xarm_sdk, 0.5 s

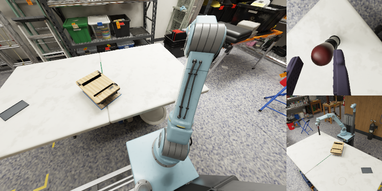R 456 -409 252, -23 -40 -89, -87 50 1, 46. Base. Camera 11 159 614, 59 -21 -78, -34 -94 0
arm.set_servo_cartesian([456.0, -409.4, 252.2, 179.7, -27.6, -119.7])
arm.set_gripper_position(543)
base.move(0.0, 0.0, 0.0)

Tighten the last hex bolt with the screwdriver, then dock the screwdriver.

arm.set_servo_cartesian([454.6, -412.1, 225.1, 177.4, -27.3, -118.7])
base.move(-0.1, 0.2, 0.0)
